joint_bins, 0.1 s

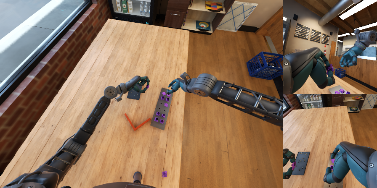R joints 96 55 -108 115 74 -48 99, 512 -117 160, -17 60 -78, 88 -26 -39, 19, tips 17 23 107, 17 71 108, 6 43 74, -10 40 66. L joints 10 19 -21 105 88 -40 -20, 515 1 166, 4 -87 -48, -76 29 -58, 9, tips 18 -30 107, 18 -63 108, 7 -45 63, -10 -43 56. Torso joints 302. Base. Head 7 65. Camera 220 8 684, 42 5 -91, 12 -99 0

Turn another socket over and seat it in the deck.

124 131 131 125 139 136 125 51 128 128 128 128 128 128 128 128 128 128 128 128 126 123 130 125 136 128 119 0 128 128 128 128 128 128 128 128 128 128 128 128 128 128 128 128 128 128
